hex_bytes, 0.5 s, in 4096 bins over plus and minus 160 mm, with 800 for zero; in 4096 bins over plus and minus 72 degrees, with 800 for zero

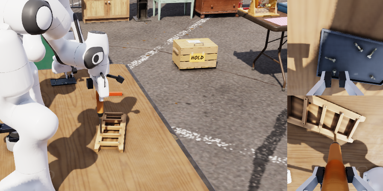R -173 715 1481, 1 100 0, 33 0 -94, 34. L -434 911 2157, 0 100 0, -86 0 -52, 12. Camera 940, 1 43 90, 100 -2 0

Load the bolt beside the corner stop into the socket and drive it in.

803807829800800800FFF800800800800800800D95
